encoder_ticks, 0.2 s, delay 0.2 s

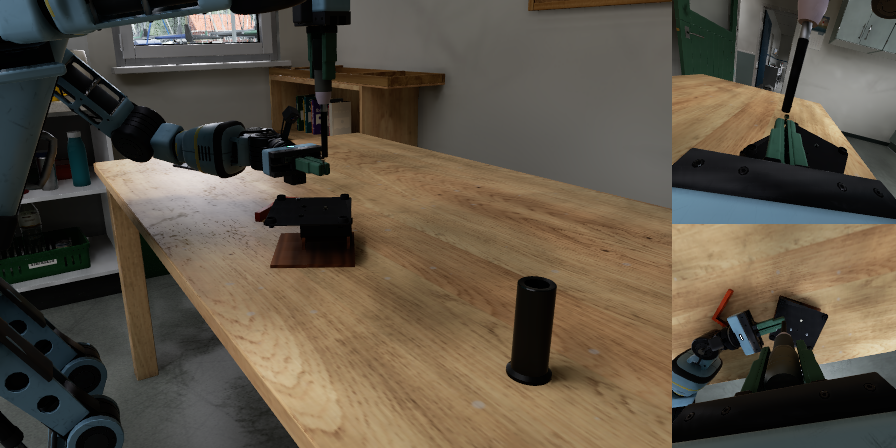R joints 121 43 -81 97 -83 103 55, 513 -228 302, -1 0 -100, 0 -100 0, 35. L joints 65 -2 -59 65 -57 34 -90, 509 -218 135, 8 -100 0, -100 -8 0, 2. Torso joints 429. Base. Camera 50 -1098 356, 46 83 -31, 87 -49 -2
3420,2534,1132,3149,1103,3224,2676,35,2789,2030,1382,2782,1400,2433,1025,2,429,0,0,2048

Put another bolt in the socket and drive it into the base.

3421,2534,1132,3149,1103,3225,2677,0,2797,2039,1374,2802,1395,2421,1048,5,429,0,0,2048
